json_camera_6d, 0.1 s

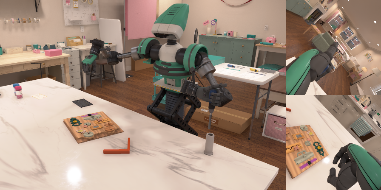R -342 -130 1661, -2 94 33, -52 28 -81, 3, tips 17 34 106, 18 60 108, 6 43 74, -10 40 66, -21 39 60. L 327 14 1137, -4 33 -94, -100 -3 3, 0, tips 65 -95 80, 22 -42 78, 5 -40 78, -11 -37 75, -29 -47 76. Base. Camera 713, 2 -94 -34
{"right": {"position": [-0.342, -0.130, 1.661], "rotation": [0.852, 0.187, -0.489, -0.523, 0.276, -0.806], "gripper": 0.003, "thumb": [0.017, 0.034, 0.106], "index": [0.018, 0.060, 0.108], "middle": [0.006, 0.043, 0.074], "ring": [-0.010, 0.040, 0.066], "little": [-0.021, 0.039, 0.060]}, "left": {"position": [0.327, 0.014, 1.137], "rotation": [0.022, -0.942, -0.335, -0.999, -0.035, 0.031], "gripper": 0.000, "thumb": [0.065, -0.095, 0.080], "index": [0.022, -0.042, 0.078], "middle": [0.005, -0.040, 0.078], "ring": [-0.011, -0.037, 0.075], "little": [-0.029, -0.047, 0.076]}, "base": [0.000, 0.000, 0.000]}

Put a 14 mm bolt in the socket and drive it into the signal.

{"right": {"position": [-0.335, -0.115, 1.682], "rotation": [0.852, 0.186, -0.490, -0.523, 0.276, -0.806], "gripper": 0.003, "thumb": [0.017, 0.034, 0.107], "index": [0.018, 0.060, 0.108], "middle": [0.006, 0.043, 0.074], "ring": [-0.010, 0.040, 0.065], "little": [-0.021, 0.039, 0.060]}, "left": {"position": [0.307, -0.001, 1.134], "rotation": [0.063, -0.952, -0.300, -0.991, -0.095, 0.093], "gripper": 0.000, "thumb": [0.064, -0.095, 0.080], "index": [0.022, -0.042, 0.073], "middle": [0.005, -0.042, 0.072], "ring": [-0.011, -0.038, 0.071], "little": [-0.029, -0.047, 0.075]}, "base": [0.000, 0.000, 0.000]}
